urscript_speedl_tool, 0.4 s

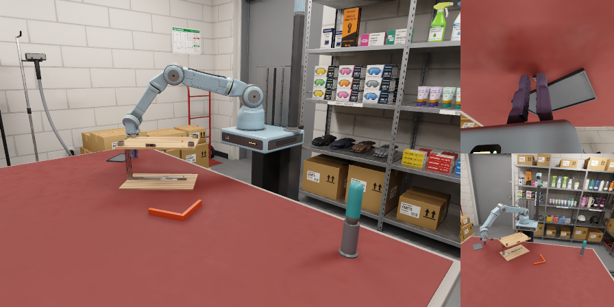R -515 428 1543, -6 100 4, -55 0 -83, 11. Base. Camera 450, 0 26 97, 100 -1 0

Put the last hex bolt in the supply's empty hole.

speedl(in_tool([0.000, -0.002, 0.019, 0.00, 0.00, 0.00]), a=5)
rq_move(217)
set_base([0.000, 0.000, 0.000])
